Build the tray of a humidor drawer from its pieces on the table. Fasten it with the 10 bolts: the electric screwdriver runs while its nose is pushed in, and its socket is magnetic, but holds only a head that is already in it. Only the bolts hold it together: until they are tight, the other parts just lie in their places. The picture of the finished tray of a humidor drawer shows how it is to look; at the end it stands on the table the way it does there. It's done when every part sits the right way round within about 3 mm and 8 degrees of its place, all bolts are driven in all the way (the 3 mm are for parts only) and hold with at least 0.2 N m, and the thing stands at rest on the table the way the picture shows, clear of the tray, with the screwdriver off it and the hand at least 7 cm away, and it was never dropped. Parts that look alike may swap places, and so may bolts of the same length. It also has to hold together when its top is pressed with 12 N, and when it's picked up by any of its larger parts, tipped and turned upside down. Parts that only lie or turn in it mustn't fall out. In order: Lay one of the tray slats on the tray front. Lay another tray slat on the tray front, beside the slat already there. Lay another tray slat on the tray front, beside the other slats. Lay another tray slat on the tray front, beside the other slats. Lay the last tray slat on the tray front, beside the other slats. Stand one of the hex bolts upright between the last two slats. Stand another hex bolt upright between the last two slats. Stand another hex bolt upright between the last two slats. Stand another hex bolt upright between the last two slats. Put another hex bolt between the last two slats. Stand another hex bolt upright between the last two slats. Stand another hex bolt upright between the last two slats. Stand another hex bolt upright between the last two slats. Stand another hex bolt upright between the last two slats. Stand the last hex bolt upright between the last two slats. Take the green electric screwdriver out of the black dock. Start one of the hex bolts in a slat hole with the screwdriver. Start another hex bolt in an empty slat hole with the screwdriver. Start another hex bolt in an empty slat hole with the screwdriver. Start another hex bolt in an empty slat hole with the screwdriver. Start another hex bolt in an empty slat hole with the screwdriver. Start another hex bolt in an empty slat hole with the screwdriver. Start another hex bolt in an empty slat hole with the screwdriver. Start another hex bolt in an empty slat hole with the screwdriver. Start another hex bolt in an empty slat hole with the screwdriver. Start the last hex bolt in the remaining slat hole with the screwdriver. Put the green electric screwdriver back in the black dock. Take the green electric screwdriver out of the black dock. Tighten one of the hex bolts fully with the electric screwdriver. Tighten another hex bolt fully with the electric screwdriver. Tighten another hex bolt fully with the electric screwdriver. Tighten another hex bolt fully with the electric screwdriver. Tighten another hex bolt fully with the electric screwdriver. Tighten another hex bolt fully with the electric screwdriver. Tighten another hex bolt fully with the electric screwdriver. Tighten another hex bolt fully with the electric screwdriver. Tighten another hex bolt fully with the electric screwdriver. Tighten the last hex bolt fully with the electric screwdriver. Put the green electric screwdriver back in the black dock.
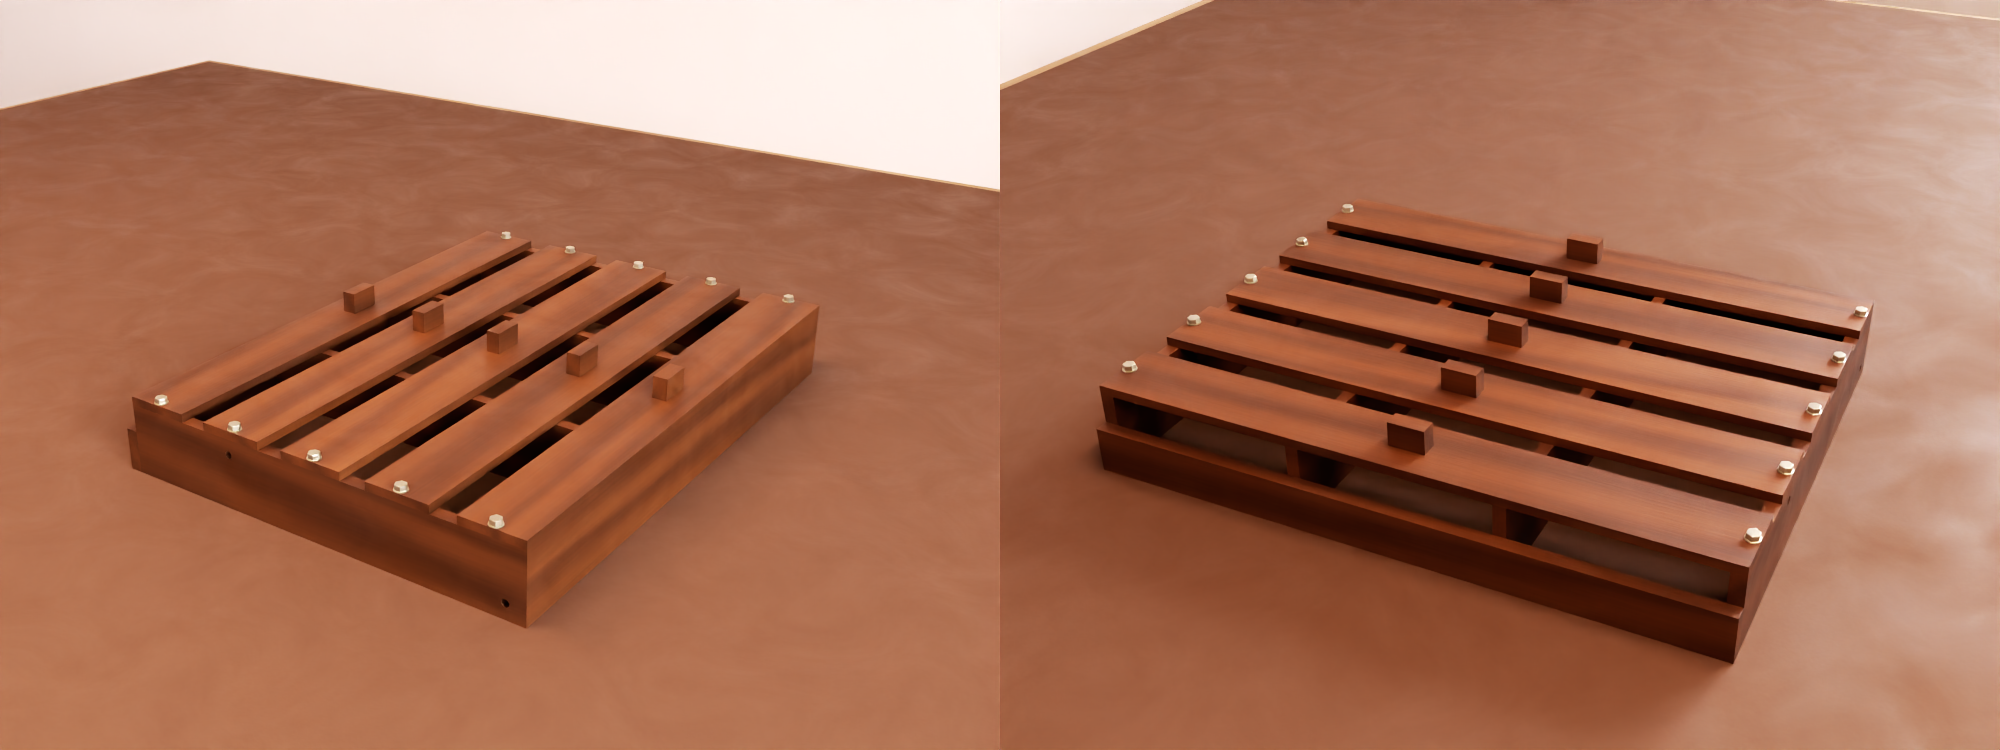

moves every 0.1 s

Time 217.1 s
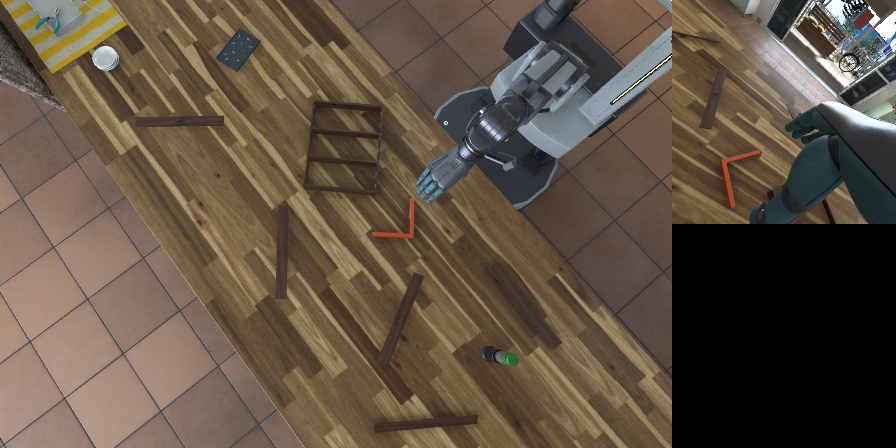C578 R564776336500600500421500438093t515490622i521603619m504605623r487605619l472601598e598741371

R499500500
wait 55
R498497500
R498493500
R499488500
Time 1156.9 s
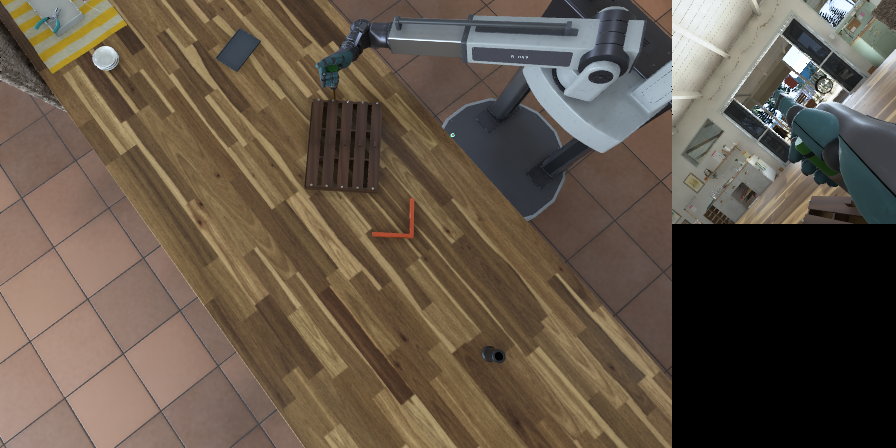C578 R493797419511490401401487490000t566595579i521539578m505535576r489534574l472539574e537801464

R500508499
R500503499501500500500
hold
hold
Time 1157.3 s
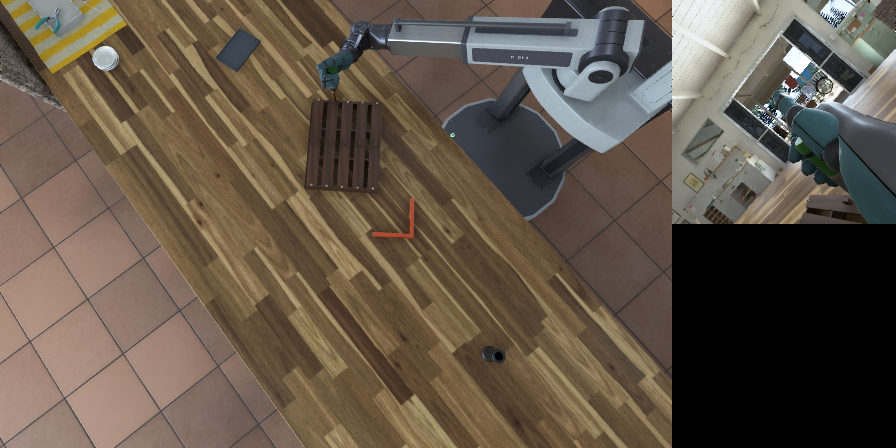C578 R493798419511490401401487490000t566595579i521539578m505535576r489534574l472539574e537803464

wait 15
R498500499
R496499499
R496499498
hold
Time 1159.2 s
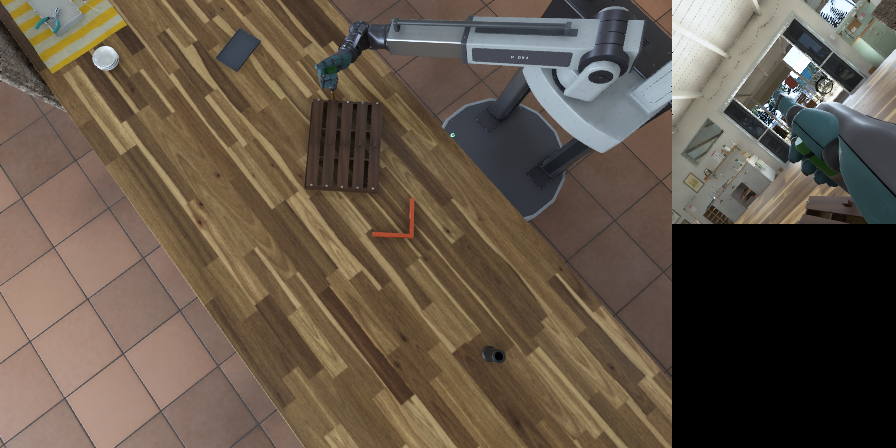C578 R492798419511490401401487490000t566595579i521539578m505535576r489534574l472539574e536803464

R499500499
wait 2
R500499499
hold
R500501499
R500502499
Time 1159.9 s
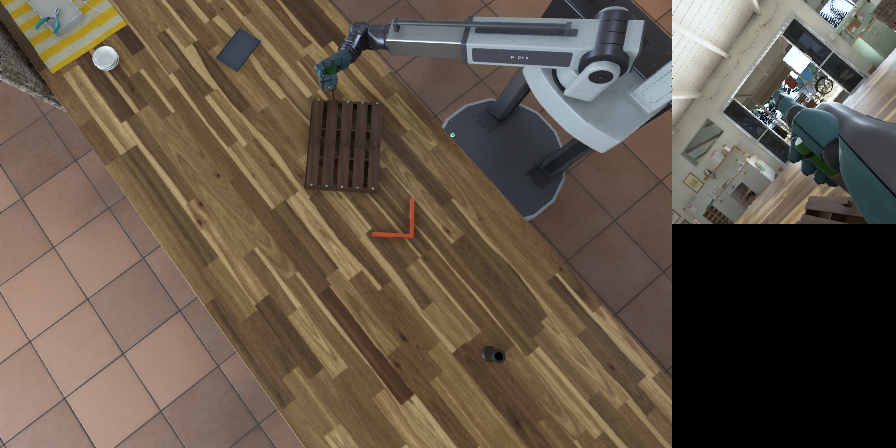C578 R492799419511490401401487490000t566595579i521539578m505535576r489534574l472539574e536803464

R500503499
R499503499
R499503498
R500503498
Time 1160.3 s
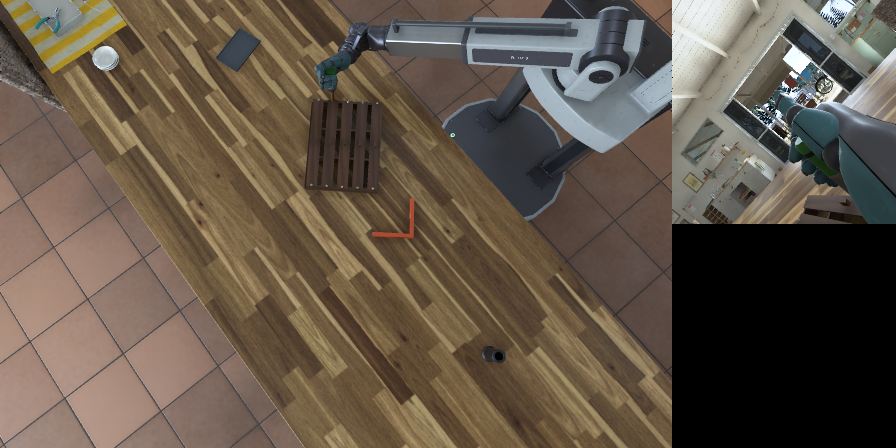C578 R492800419511490401401487490000t566595579i521539578m505535576r489534574l472539574e536804464

R499503498
hold
R499502498
R499502498
hold
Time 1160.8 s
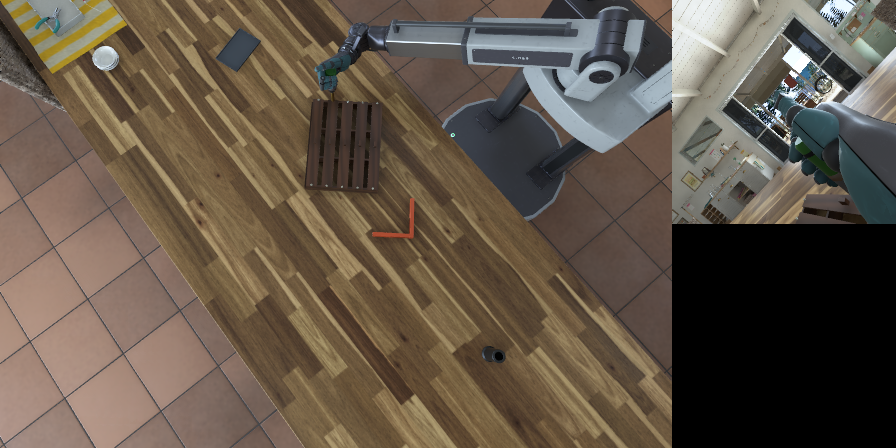C578 R492800418511491401401487490000t566595579i521539578m505535576r489534574l472539574e536804463

R499503499
hold
R499502499
hold
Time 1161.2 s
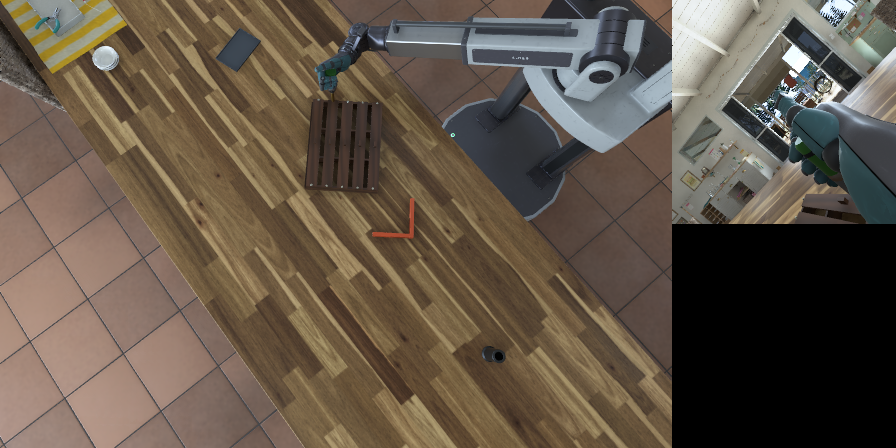C578 R492800418511491401401487490000t566595579i521539578m505535576r489534574l472539574e536804464

R499502499
hold
R499502499
hold
R499502499
R499503499
hold
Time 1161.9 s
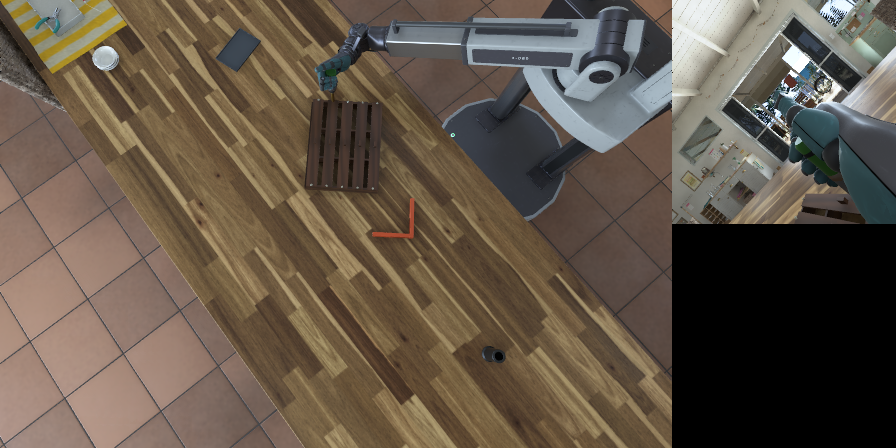C578 R492801418511491401401487490000t566595579i521539578m505535576r489534574l472539574e536804464

hold
hold
hold
R499502499
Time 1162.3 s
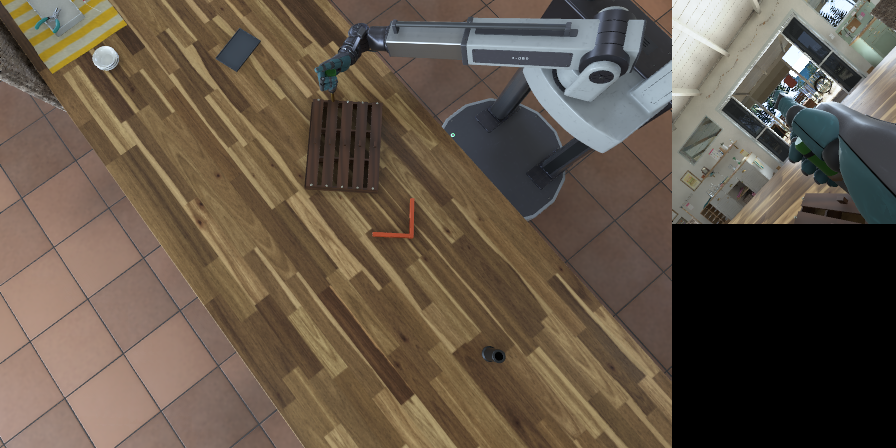C578 R492801418511491401401487490000t566595579i521539578m505535576r489534574l472539574e536805463

R499503499
hold
R499502499
hold
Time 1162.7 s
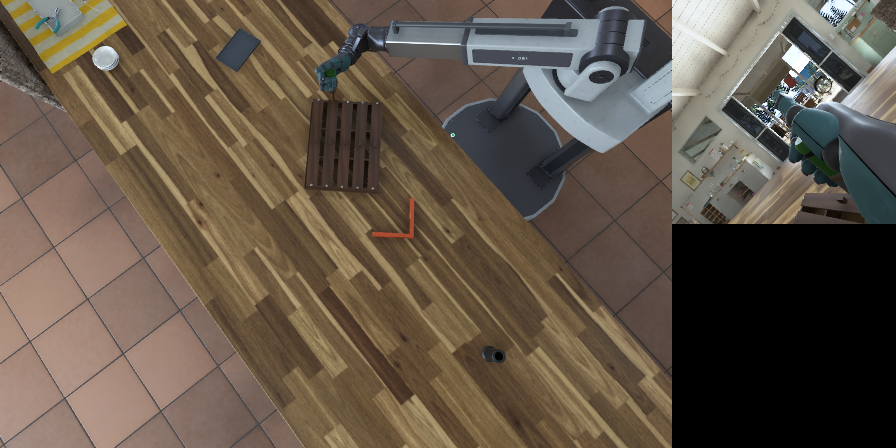C578 R492801418511492401401487490000t566595579i521539578m505535576r489534574l472539574e536805463

R499502499
R499503499
hold
hold
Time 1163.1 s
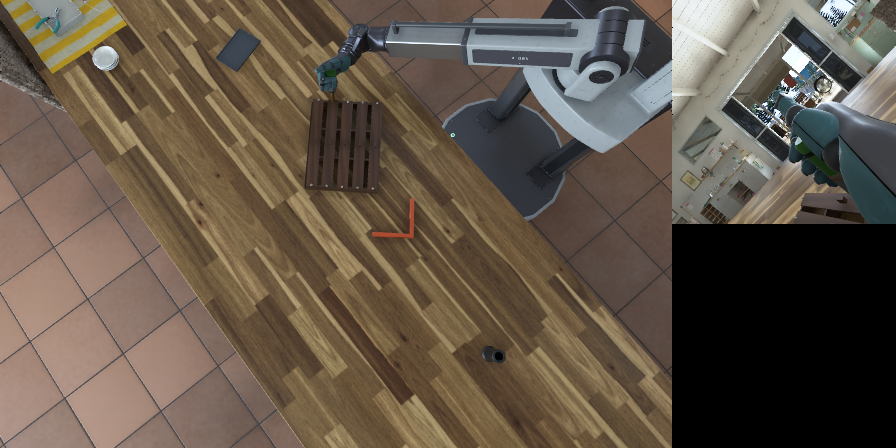C578 R492801418511492401401487490000t566595579i521539578m505535575r489534574l472539574e536805463

hold
hold
hold
hold
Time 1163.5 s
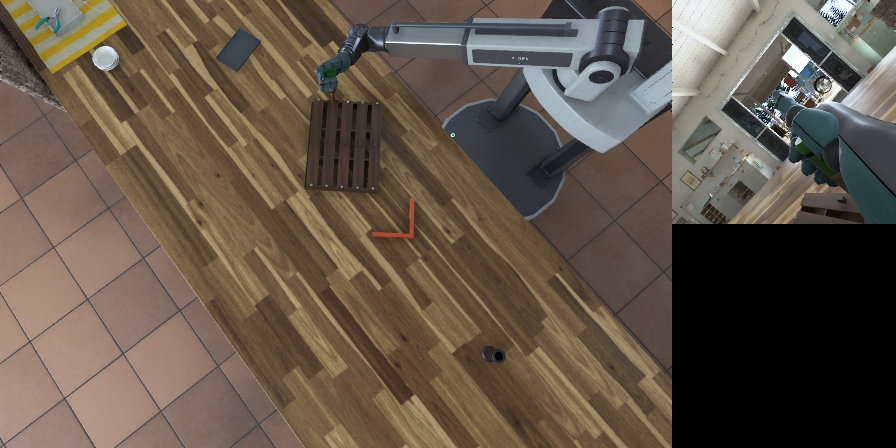C578 R492801418511492401401487490000t566595579i521539578m505535575r489534574l472539574e536805463

R499503499
hold
hold
hold
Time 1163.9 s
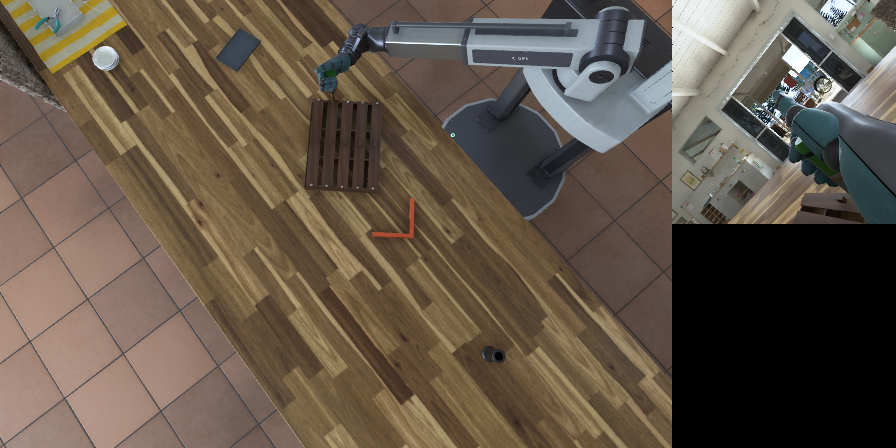C578 R492802418511492401401487490000t566595579i521539578m505535575r489534574l472539574e536805463

hold
hold
R499503499
hold
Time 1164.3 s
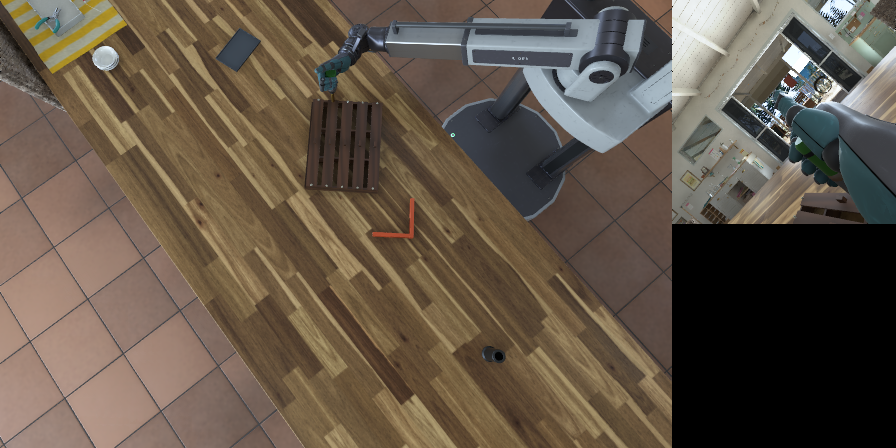C578 R492802418511492401401487490000t566595579i521539578m505535575r489534574l472539574e536805463

hold
Rr500500494l500499498
Ri501499493m500500492
hold
